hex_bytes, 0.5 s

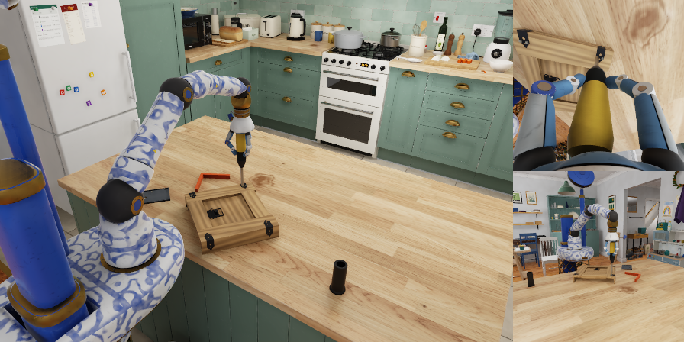R -54 655 1315, 1 100 -2, 100 -1 2, 29, tips 0 -30 146, 18 9 145, -17 8 145. Base. Camera 868, 0 49 87, 100 0 0

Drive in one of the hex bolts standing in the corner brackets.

800800800800800800E6280080080080E7FF800800800800800800800
